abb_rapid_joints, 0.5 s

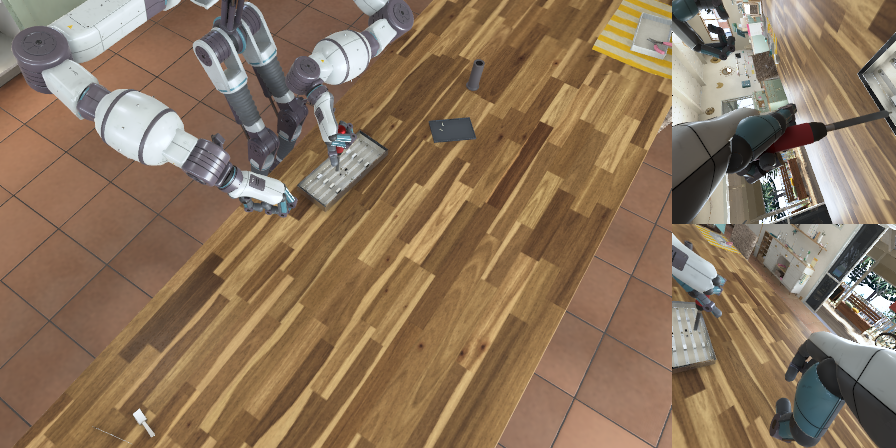R joints 70 96 -65 104 109 -44 -30, 558 -581 283, 0 0 -100, 86 51 0, 17, tips 25 32 133, 26 85 135, 9 55 93. L joints 68 6 -84 111 -15 -89 1, 607 -227 244, 81 39 -44, -44 90 0, 0, tips 85 -117 98, 31 -41 84, 7 -42 72. Torso joints 522. Base. Camera 1125 -1093 1469, -30 42 -86, 82 58 0
T_ROB_R: MoveAbsJ [70.4,95.9,-65.1,104.3,108.7,-44.5,-30.5], vmax, fine, tool0;
T_ROB_R: g_MoveTo 17.3;
T_ROB_R: Set_thumb [24.5,32.0,133.0];
T_ROB_R: Set_index [25.8,84.7,134.8];
T_ROB_R: Set_middle [8.7,54.7,92.6];
T_ROB_L: MoveAbsJ [67.7,6.2,-83.6,110.9,-15.4,-89.0,0.9], vmax, fine, tool0;
T_ROB_L: g_MoveTo 0.0;
T_ROB_L: Set_thumb [84.6,-117.4,97.7];
T_ROB_L: Set_index [31.2,-40.9,83.9];
T_ROB_L: Set_middle [7.5,-41.8,71.6];
Set_torso [522.1];
Set_base [0.0,0.0,0.0];

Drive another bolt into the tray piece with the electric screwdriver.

T_ROB_R: MoveAbsJ [70.3,95.9,-65.1,104.4,108.6,-44.4,-30.3], vmax, fine, tool0;
T_ROB_R: Set_thumb [24.5,31.8,133.0];
T_ROB_R: Set_index [25.8,84.8,134.9];
T_ROB_R: Set_middle [8.8,53.9,92.9];
T_ROB_L: MoveAbsJ [65.4,0.3,-91.0,106.2,-24.3,-84.6,4.9], vmax, fine, tool0;
T_ROB_L: Set_thumb [82.9,-117.3,98.9];
T_ROB_L: Set_index [31.7,-42.3,79.2];
T_ROB_L: Set_middle [6.8,-47.0,69.8];
Set_base [0.0,-0.1,0.0];
